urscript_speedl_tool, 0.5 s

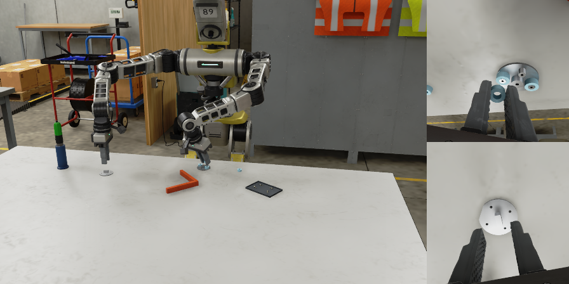R -442 635 1614, -1 100 0, -3 0 -100, 30. L -39 651 1634, 32 89 33, -73 0 69, 17. Base. Camera 697, 0 33 94, 100 1 0

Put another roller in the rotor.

speedl(in_tool([0.000, 0.000, 0.000, 0.00, 0.00, 0.00]), a=5) # right
rq_move(186) # right
speedl(in_tool([0.026, 0.042, -0.014, 0.00, -0.08, 0.00]), a=5) # left
rq_move(255) # left
set_base([0.000, 0.000, 0.000])
